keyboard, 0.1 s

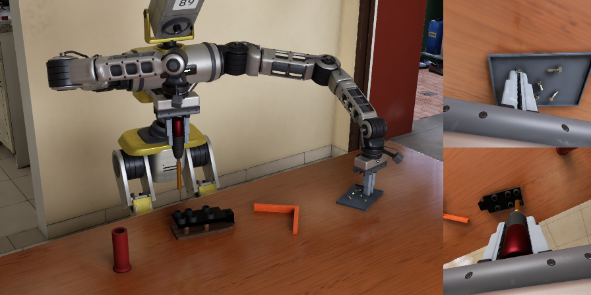R -117 627 1555, 0 100 0, -95 0 -32, 32. L 454 901 1802, 0 100 0, -75 0 -67, 3. Base. Camera 916, 0 39 92, 100 0 0

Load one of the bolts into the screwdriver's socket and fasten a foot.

R> x10 L> r1 x3
